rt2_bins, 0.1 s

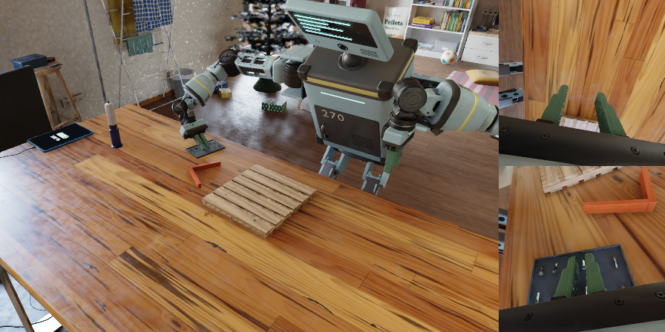R 355 -516 23, 17 80 -57, 98 -20 0, 12. L 432 279 267, -1 0 -100, 100 -4 -1, 41. Base. Camera 1392 498 818, -68 -51 -53, -60 80 1

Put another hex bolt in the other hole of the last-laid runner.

0 128 128 127 128 128 128 227 128 128 128 128 128 128 159 128 128 128
